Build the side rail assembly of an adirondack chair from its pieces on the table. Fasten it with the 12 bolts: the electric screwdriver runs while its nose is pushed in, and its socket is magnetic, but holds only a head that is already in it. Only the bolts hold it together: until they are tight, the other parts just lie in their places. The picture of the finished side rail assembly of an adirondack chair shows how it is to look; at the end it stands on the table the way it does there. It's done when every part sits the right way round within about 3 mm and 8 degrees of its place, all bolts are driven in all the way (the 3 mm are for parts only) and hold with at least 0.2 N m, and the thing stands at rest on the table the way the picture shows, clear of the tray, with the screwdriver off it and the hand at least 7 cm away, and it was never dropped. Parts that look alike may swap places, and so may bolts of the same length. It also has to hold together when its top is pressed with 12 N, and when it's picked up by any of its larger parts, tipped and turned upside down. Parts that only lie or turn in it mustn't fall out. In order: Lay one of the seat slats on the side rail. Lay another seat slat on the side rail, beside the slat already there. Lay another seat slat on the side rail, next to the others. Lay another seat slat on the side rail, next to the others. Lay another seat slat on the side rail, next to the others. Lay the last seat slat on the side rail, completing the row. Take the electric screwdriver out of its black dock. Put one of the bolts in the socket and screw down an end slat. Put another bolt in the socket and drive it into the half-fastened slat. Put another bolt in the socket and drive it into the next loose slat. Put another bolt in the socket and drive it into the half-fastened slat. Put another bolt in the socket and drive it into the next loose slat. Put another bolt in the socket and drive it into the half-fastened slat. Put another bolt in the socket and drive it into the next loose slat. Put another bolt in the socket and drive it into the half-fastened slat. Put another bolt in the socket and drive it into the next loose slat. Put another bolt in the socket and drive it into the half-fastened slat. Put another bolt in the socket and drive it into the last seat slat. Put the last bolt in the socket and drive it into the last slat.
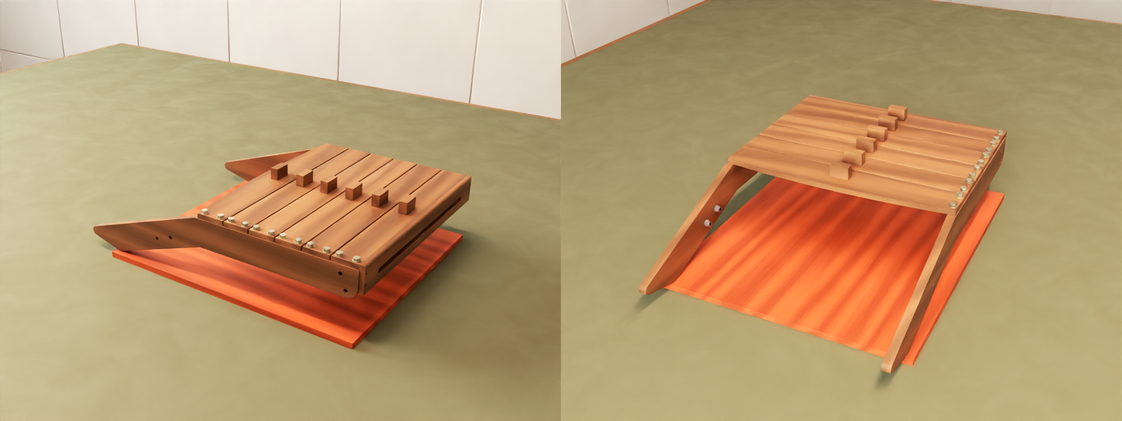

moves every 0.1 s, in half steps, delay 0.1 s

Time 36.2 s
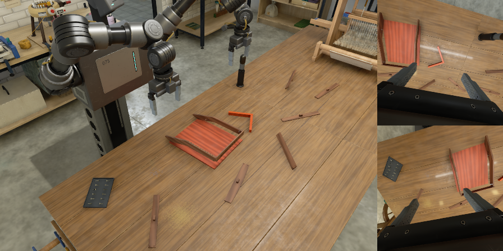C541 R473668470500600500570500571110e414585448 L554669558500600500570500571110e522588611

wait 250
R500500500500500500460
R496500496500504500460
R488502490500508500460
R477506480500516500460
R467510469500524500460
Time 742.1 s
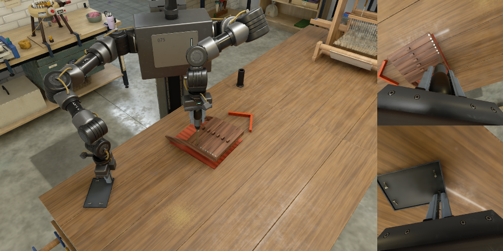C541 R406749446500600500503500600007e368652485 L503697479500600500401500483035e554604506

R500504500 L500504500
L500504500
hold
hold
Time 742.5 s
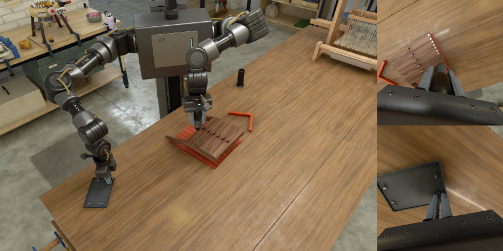C541 R406750446500600500503500600007e369653485 L503698479500600500401500483035e554605506

hold
R500500500
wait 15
R502500501500500500497
L499500502
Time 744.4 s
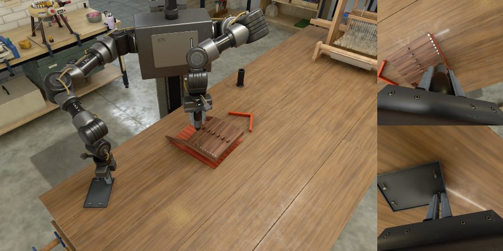C541 R406750446500600500503500600007e369653485 L503698479500600500401500483035e554605506

L499502502
L500504500
L500504500
R499500502500500500497 L502504501
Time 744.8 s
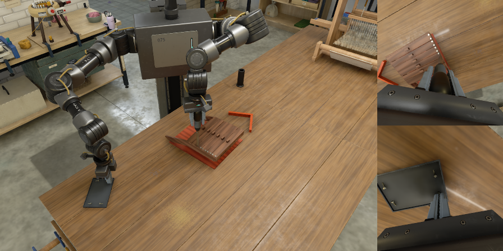C541 R406750446500600500503500600002e369653485 L503699479500600500401500483035e554606506

L502504501
hold
R500500500 L500500500
hold
hold
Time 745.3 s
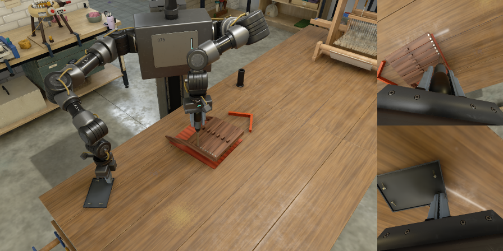C541 R406750446500600500503500600002e369653485 L503699479500600500401500483035e555606505

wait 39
R500498500 L500502500
R500492500 L500504500
R503482499 L500508500
R508464502 L500510500
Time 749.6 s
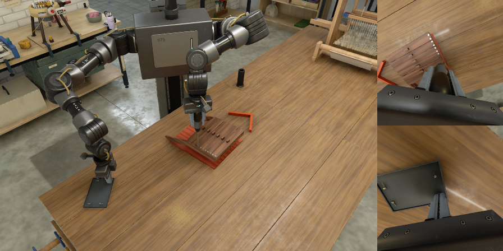C541 R406750446500600500503500600002e368653485 L503699479500600500401500483035e554606505

R516446504500498500500 L500510500
R527428505500494500500e504454497
R537422506504486497500e515438492 L502508501
R552428509506470494500
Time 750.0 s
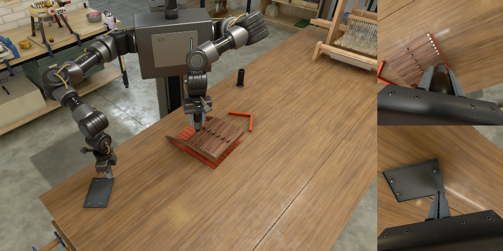C541 R408741447500600499501501600002e368647485 L503700479500600500401500483035e554607505

R563448513509452491500e532454487
R573466516509432487500
R579480517511418483500 L500508500
R583488519510410478500
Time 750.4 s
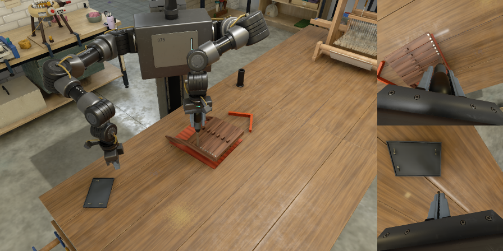C541 R420730449505600505473497596002e373638483 L503700479500600500401500483035e554607505

R585494518507408474500
R587494519504406471500 L500508500
R587492519503408470500
R586490521502408467500
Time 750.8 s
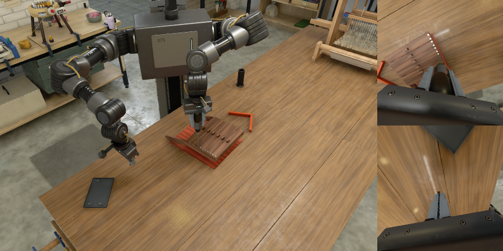C541 R436728453514598515423501564002e382637479 L503701479500600500401500483035e554607505

R586492521498410465500 L500508500
R585492518496412461500
R584492517495414459500 L500508500
R582490516492414455500 L500508500
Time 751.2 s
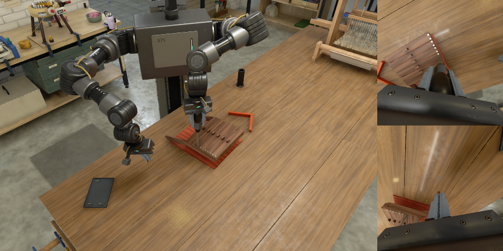C541 R452726457523594526403522509002e392637477 L503701479500600500401500483035e554608505

R584490517490416454500
R585490518487416452500 L500508500
R587490519486418450500
R585490518483420446500
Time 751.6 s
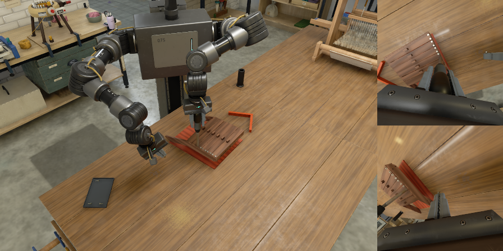C541 R466724460531588536419544462002e401637475 L503701479501600500401500483035e554608505

R584490517482422445500 L502508501
R584488517481426442500 L500510500
R583488519479428441500
R583490519478430439500
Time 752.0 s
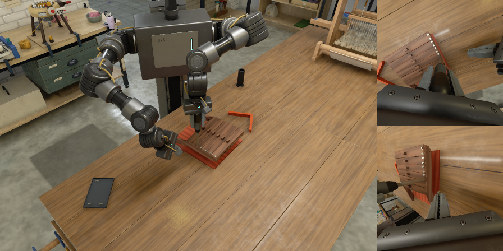C541 R484722464540579547477558422002e412639474 L503701479500600500401500483035e554608505

R583490519475432437500
R584490517474434434500
R584490517472438433500
R580494520473444436500
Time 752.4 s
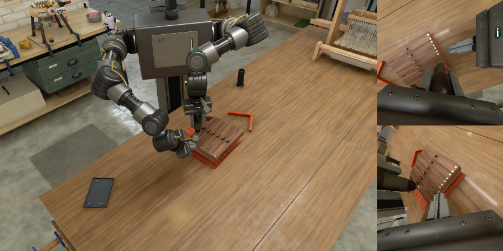C541 R500720468547569555536542417002e422642474 L503701479500600500401500483035e554608505

R576502522476452442500
R566514526481464456500
R552528525487476468500
R536538521492488482500
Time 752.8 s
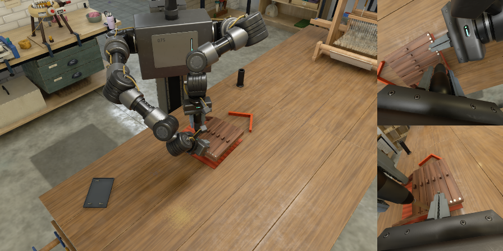C541 R515720472552559562572509431002e431648475 L503701479501600500401501483035e554608505

R523542517
R510538510
R504530505500500500500 L500506500
R502520501 L502502501
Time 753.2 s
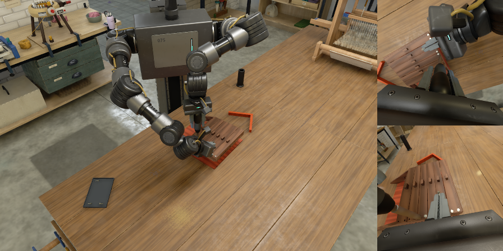C541 R520726475553557563576500435002e436655477 L503701479500600500401500483035e554608505

R501512498 L502498501
R500508500 L500498500
L500498500
hold
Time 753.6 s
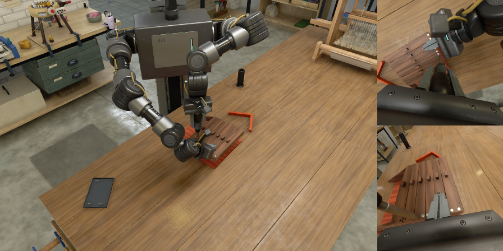C541 R520730476553557563576500435002e437657477 L503701479500600500401500483035e554608505

R498502499
hold
hold
hold
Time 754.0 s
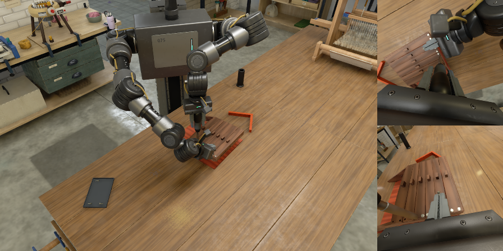C541 R520730476553557563576500435002e437657477 L503701479500600500401500483035e554607505

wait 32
L500496500
L500494500
L500490500
L500486500
L499482502
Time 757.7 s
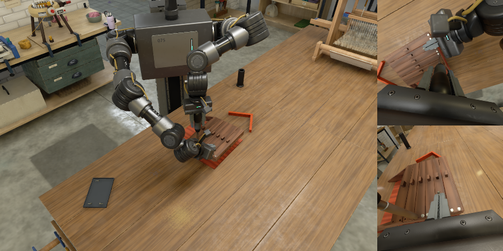C541 R520730476553557563576500435002e437657477 L503701479500600500401500483035e554607505

L499484502
R499498502
R496492500
R488484496500502500500
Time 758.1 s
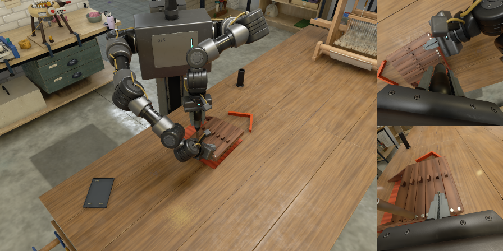C541 R520730476553557563576500435002e437657477 L503698479500600500401500483035e554606506

R480476491501504498500 L502496501
R468470488503510495500 L500488500
R463468485506516489500 L498478499
R454470480509526482500 L495462493
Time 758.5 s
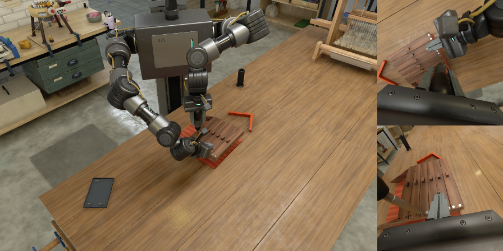C541 R518727475555556562575500434002e431654476 L503698479500600500401500483035e554605506

R452474479512534477500 L493448487
R451482476515544472500 L489436478
R456486477518548466500 L485436472e471462516
R460490477519550465500 L482446461
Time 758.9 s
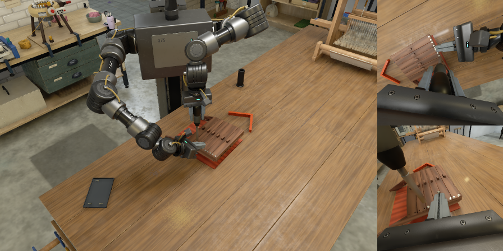C541 R508721470574543551558496419002e408658474 L502689477500600500401500483035e553600508

R460490477519548465500 L481458456
R466494479517542468500 L481478458
R471494482514534474500 L485490465
R480496487512524482500 L491500475
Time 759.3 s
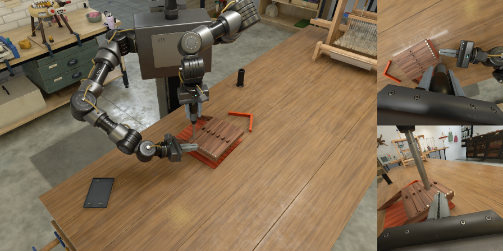C541 R500720466594520528529497404002e387674482 L498680469500600501401500483035e545597510

R487496491508516486500 L495502484
R494498494504508493500 L498502492
R498500499 L499500497
hold
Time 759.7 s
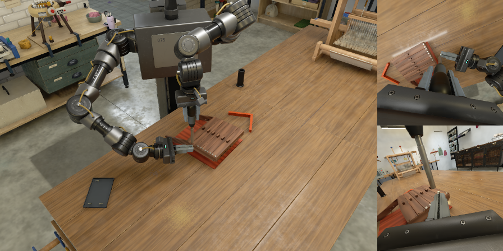C541 R497719464598509517517500401002e381681486 L497681465500600500401500483035e541598509

hold
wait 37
L500500500
L501504494
L501508489
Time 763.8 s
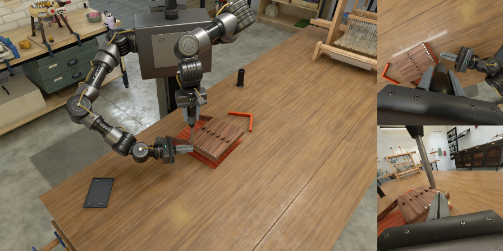C541 R497719464598509517517500401002e381681486 L497681465500600500401500483035e541598509

L501510489
L501510494
L501506498
L500504500
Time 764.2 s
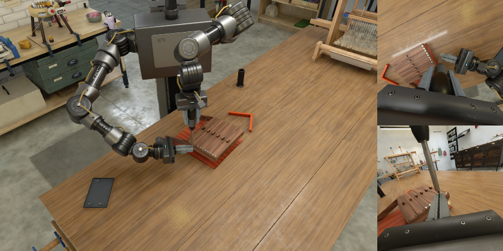C541 R497719464598509517517500401002e381681486 L497683463500600500401500483035e540600508

L499506502
L500510500
L500510500
L500510500
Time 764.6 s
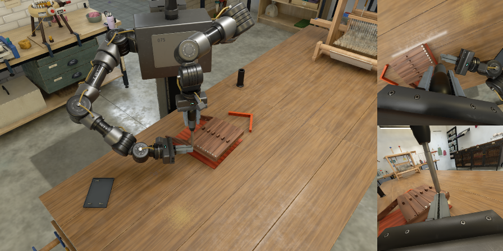C541 R497720464598509517517500401002e381681486 L497684463500600500401500483035e540600507

hold
L499508502
L501508503
L502510501
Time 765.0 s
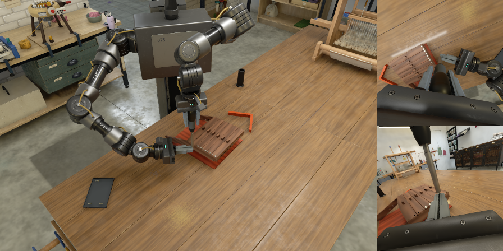C541 R497720464598510517517500401002e381681486 L497685463500600500401500483035e540601507

L502508501
hold
hold
hold
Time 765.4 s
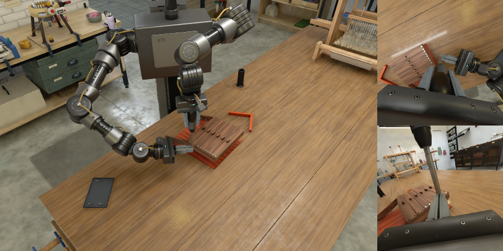C541 R497720464598510517517500401002e381681486 L497685463500600500401500483035e540601507

hold
hold
L501500503
L501496503
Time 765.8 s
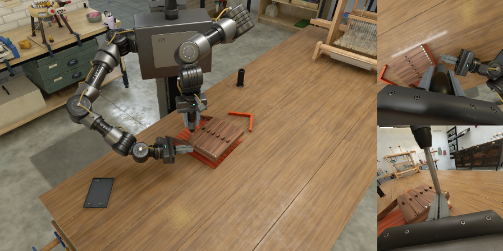C541 R497719464598509517517500401001e381681486 L497686463500600500401500483035e540601507

L501494503
hold
hold
R500500500501500498500
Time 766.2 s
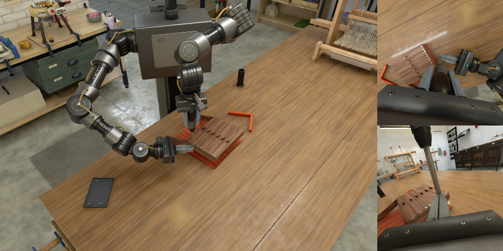C541 R497719464598509517517500401001e381681486 L497685463500600500401500483035e540601507

hold
hold
hold
hold
hold
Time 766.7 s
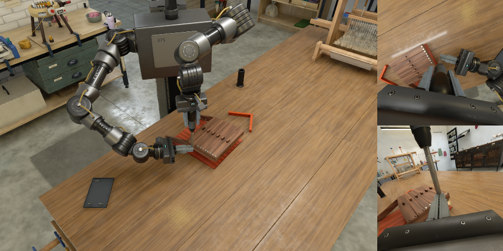C541 R497719464598508517517500401001e381681486 L497685463500600500401500483035e540601507

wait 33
R499500502500500500514
R499500502500500500509
hold
hold
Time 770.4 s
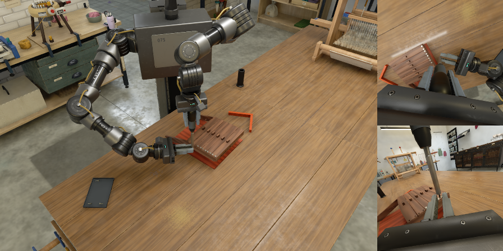C541 R497719464598508517517500401012e381681486 L497685463500600500401500483035e540601507

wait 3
R496498500
R488498498
R475498496499500502500
R463498494500500504503
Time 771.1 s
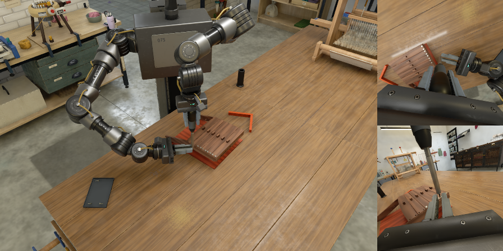C541 R496719463598508517517500401010e380681487 L497685463500600500401500483035e540601507

R445500493498500512503 L502500508
R429504489499500520503e451446503 L504502518
R414506488498500529503 L505508532
R401510486498500538503 L507512542
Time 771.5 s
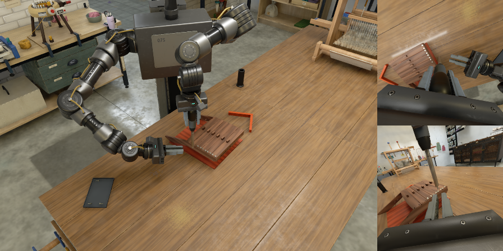C541 R485719462597517516517501401010e373676487 L497686465500600500401500483035e542601507

R391512483496502546503 L510516553
R383514481495502552496 L513518561
R379514481496502554500 L512518558e537498504
R378514483496502554500 L509516550
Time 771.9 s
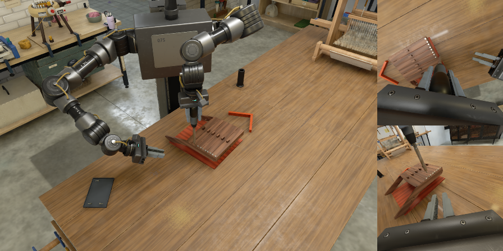C541 R464722458588545514514504401013e362659489 L499689475500600500401500483035e549601507

R376514482496502554500 L507510538
R375514483496502554500 L502506526
R374512481495502556500 L502502513
R373512480495504556500e497444505
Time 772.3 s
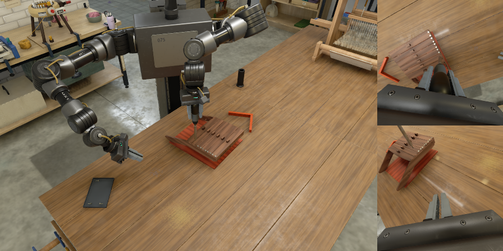C541 R443724455571570511511505401007e357644492 L500691482500600500401500483035e553601508

R375512479493504555500e500462504
R373512478493504555500
R373512480493504555500e505480498
R377508480494504554500
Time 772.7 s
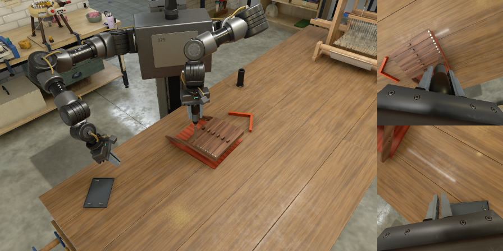C541 R416727451538592506506504400007e356635493 L501692482500600500401500483035e553601508

R389516484494504549500e510494494
R405524483493502544500e512508490
R427536488496502534500
R447542490496502525500
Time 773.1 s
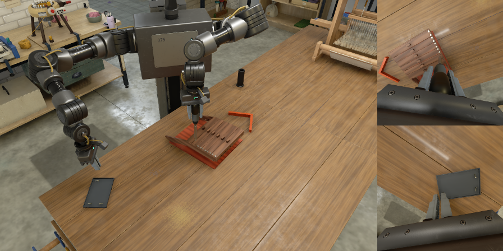C541 R396730448510600501502501400007e357634493 L501692482500600500401500483035e553601508

R469550495
R486544497498500508500
R497536501
R500524500
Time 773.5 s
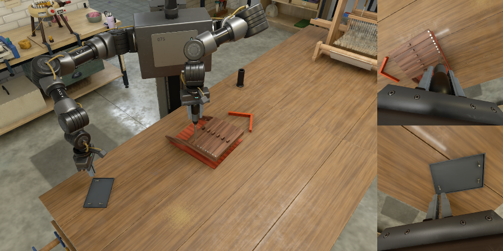C541 R390739447501600500502500400007e359638491 L501692482500600500401500483035e553601508

hold
R500504500
hold
hold
hold
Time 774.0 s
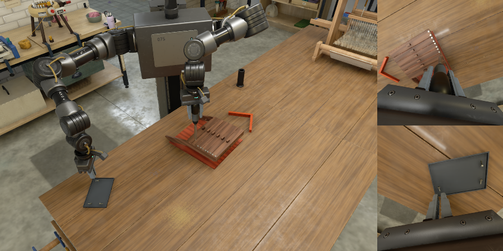C541 R390741447500600500502500400007e360640490 L501692482500600500401500483035e553601508

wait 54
R500502500 L500500500
R500508500500502500500 L500504500
R500516500500504500500 L501508498
R500526500500506500500 L500514496
R500532500500506500500 L500518496
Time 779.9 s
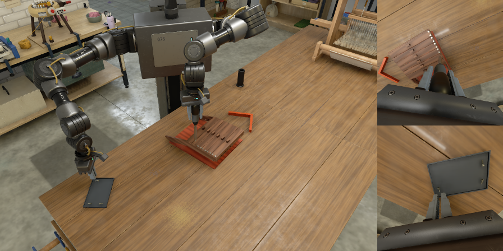C541 R390743447501600500500500400007e360641490 L501693482500600500401500483035e553601507

R500530500500506500500 L500516496
R500524500 L499512497
R499518502 L500508500
R499512502 L499508502
